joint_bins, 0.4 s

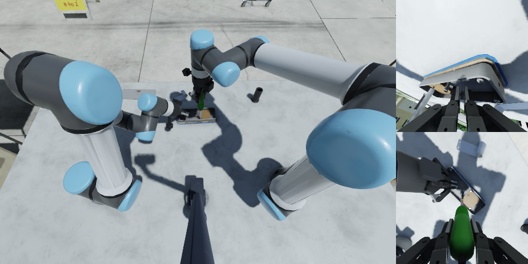R joints 33 7 104 110 90 -15, 415 -24 207, -1 0 -100, 74 -67 0, 31. L joints 19 21 141 192 67 -5, 431 52 48, 31 -53 -79, 56 77 -30, 6. Camera -96 -1 845, 46 -1 -89, -2 -100 0

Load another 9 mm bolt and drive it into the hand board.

128 130 130 132 128 128 64 128 128 128 128 128 128 24
